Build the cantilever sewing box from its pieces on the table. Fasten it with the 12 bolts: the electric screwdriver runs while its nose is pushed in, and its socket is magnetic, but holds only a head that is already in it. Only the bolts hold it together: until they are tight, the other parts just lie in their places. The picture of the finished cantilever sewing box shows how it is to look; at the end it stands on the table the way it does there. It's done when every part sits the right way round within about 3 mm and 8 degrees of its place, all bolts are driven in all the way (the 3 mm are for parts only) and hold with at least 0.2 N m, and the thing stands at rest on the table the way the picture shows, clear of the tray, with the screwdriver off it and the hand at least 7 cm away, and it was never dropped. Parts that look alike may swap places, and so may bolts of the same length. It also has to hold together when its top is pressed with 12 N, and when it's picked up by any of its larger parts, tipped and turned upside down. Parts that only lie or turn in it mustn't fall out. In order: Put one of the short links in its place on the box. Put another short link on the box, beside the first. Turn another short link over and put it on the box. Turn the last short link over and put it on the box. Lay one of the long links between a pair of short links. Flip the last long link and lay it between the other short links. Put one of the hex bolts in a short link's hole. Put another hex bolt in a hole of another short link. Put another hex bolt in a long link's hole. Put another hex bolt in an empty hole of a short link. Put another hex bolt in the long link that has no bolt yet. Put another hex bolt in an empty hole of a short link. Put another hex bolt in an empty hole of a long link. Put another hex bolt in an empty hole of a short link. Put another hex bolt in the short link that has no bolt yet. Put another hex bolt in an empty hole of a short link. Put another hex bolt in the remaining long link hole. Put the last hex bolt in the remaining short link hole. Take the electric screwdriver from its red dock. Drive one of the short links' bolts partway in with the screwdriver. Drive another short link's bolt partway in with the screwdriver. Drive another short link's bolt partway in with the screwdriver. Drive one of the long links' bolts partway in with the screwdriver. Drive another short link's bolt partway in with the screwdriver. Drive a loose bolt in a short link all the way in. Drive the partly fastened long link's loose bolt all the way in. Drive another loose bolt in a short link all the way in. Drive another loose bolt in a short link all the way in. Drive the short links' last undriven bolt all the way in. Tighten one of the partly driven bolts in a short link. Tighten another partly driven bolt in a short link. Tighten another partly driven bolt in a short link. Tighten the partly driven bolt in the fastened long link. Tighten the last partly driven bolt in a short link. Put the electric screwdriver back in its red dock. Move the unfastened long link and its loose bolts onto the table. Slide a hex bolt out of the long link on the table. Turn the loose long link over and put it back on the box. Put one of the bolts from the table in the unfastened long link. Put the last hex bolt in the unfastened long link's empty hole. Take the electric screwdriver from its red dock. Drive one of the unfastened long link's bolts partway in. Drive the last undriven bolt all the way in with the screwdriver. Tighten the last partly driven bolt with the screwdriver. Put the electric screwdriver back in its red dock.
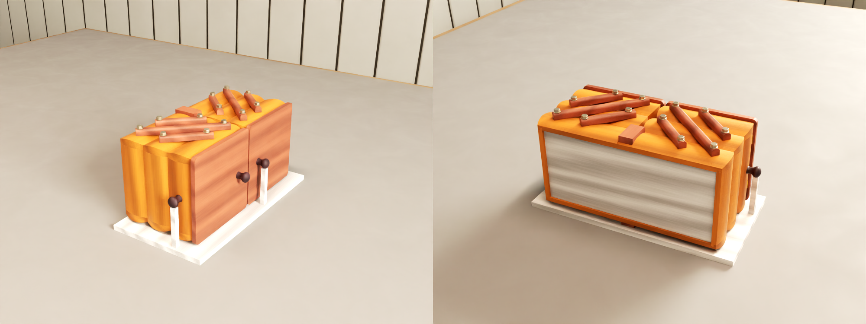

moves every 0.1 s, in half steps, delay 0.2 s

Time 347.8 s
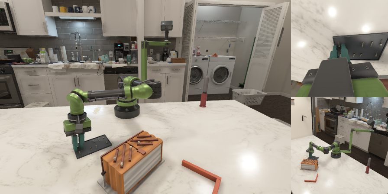C519 R427606377491599493577512563014e508546401

hold
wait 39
R500492500
R502480500498500498500
R504466497495498497500e496474503
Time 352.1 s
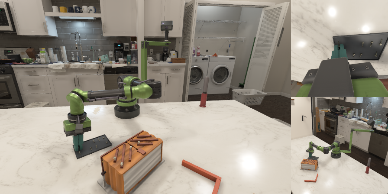C519 R427606377491599493577512563006e508546401

R508454497493494493500
R520434496487488484500
R533418494480482477500
R549418489475478474500e486396533
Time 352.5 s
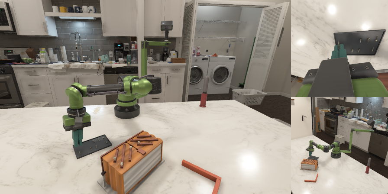C519 R428597377495599488575512565006e506535403

R560426485474474470500
R570436485473472464500
R579444485473472462500
R583450487474472460500
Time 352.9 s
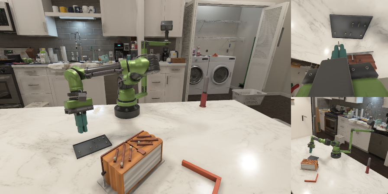C519 R440580374519594470565510575006e503512412

R587456484476472458500
R586464482477472455500e456452524
R588470480479472455500
R587478478481472455500
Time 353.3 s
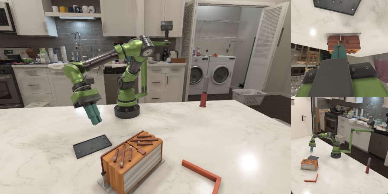C519 R458570371553575461551508586006e494498420

R586484480483472452500
R582496483485474452500
R575506486487474454500
R557514489490478459500
